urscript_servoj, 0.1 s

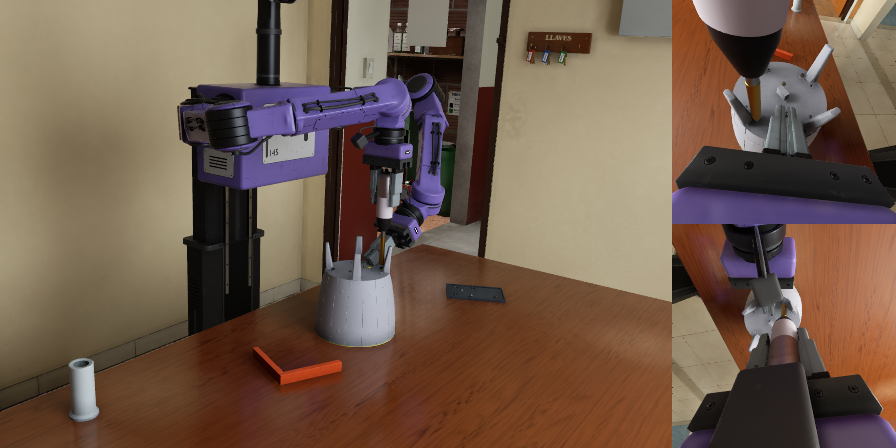R joints 95 35 96 96 53 122 109, 503 -108 301, 0 0 -100, 100 2 0, 35. L joints 108 9 40 88 38 -37 72, 471 -99 160, -14 -81 -57, -99 17 0, 2. Torso joints 776. Base. Camera 1288 -1297 619, -59 77 -26, 79 62 4
servoj([1.6605, 0.6071, 1.6776, 1.6830, 0.9268, 2.1292, 1.9044]) # right
rq_move(159) # right
servoj([1.8795, 0.1638, 0.7014, 1.5376, 0.6623, -0.6463, 1.2514]) # left
rq_move(250) # left
set_torso([0.776])
set_base([0.000, 0.000, 0.0000])

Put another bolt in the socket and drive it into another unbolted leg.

servoj([1.7026, 0.6060, 1.6826, 1.6803, 0.9419, 2.1676, 1.8865]) # right
rq_move(186) # right
servoj([1.9250, 0.1915, 0.6877, 1.5719, 0.6601, -0.6642, 1.2713]) # left
rq_move(239) # left
